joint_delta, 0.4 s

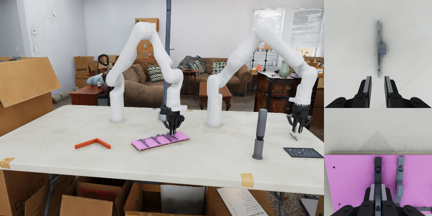R joints 55 44 1 92 -1 44 -17, 356 84 51, 0 0 -100, 60 -80 0, 7. L joints -46 43 30 98 -27 48 -90, 267 768 69, 0 0 -100, 3 100 0, 20. Camera 1583 190 542, -95 -13 -28, -13 99 0

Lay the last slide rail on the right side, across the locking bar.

R500500500500500500500493 L497509495507491482505500
